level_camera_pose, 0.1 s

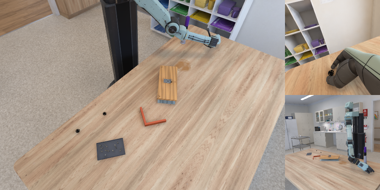R 586 926 1380, -24 63 74, 95 -1 32, 16, tips 19 32 149, 20 83 150, 8 52 89, -13 49 80. Base. Camera 945, 0 78 63, 100 0 0
R647732595476563574595499532016t500500500i500500500m500500500r500500500 B500500500

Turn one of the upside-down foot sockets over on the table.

R647732595476563574595499532010t500504500i501494500m500500499
